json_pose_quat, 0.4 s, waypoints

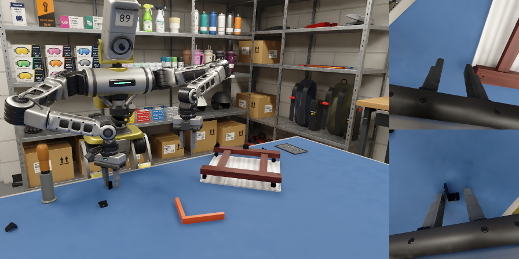R 367 -139 14, 0 0 -100, -79 -61 0, 34. L 397 177 126, -2 4 -100, 73 69 1, 37. Base. Camera 1395 -386 507, -83 49 -26, 51 86 1
{"right": {"position": [0.367, -0.139, 0.014], "rotation": [0.001, 0.897, -0.442, 0.001], "gripper": 0.034}, "left": {"position": [0.397, 0.177, 0.126], "rotation": [0.017, -0.396, -0.918, -0.014], "gripper": 0.037}, "base": [0.000, 0.000, 0.000]}

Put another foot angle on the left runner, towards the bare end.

{"right": {"gripper": 0.031}}
